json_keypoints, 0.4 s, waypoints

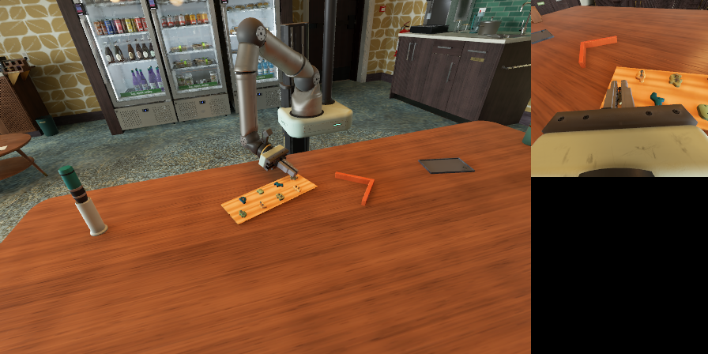R 446 -200 35, 76 54 -35, 58 -81 1, 6. Base. Camera 1220 -443 522, -84 15 -53, 22 97 -8
{"arm": {"points": [354.9, -265.1, 77.3, 438.8, -189.5, 34.6, 454.0, -210.7, 34.9]}, "base": [0.0, 0.0, 0.000]}

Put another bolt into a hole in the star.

{"arm": {"points": [354.9, -265.4, 72.8, 439.5, -190.8, 30.1, 453.2, -209.9, 30.4]}, "base": [-0.2, 0.2, 0.000]}
